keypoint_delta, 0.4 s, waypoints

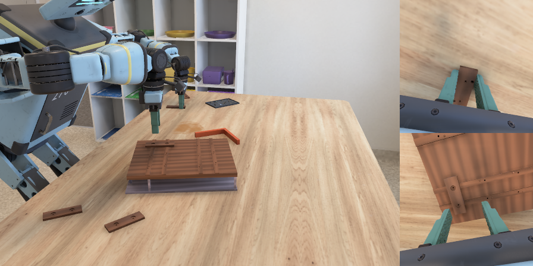R -141 387 1011, 0 100 1, 5 1 -100, 54. L -94 514 1624, -1 100 0, -7 0 -100, 29. Base. Camera 1286, 0 38 93, 100 1 0

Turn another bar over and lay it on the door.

R501498488514483543506509545 L500475501502500527498500469
